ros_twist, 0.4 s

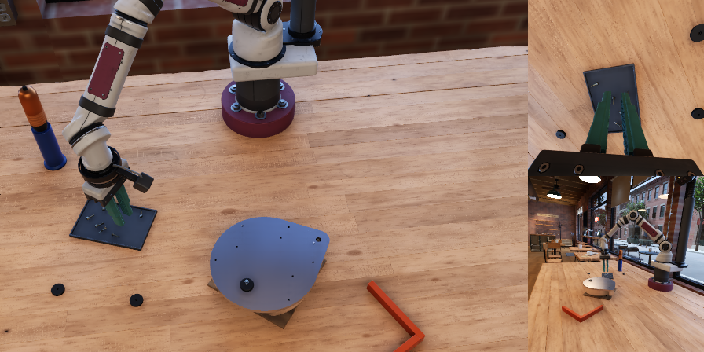R 308 -294 61, -8 4 -100, 82 -57 -9, 14. Camera 985 -111 954, -64 8 -77, 12 99 0

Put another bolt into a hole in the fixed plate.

twist: {linear: {x: -0.031, y: -0.030, z: -0.058}, angular: {x: -0.29, y: -0.02, z: 0.07}}
gripper: {position: 0.014}
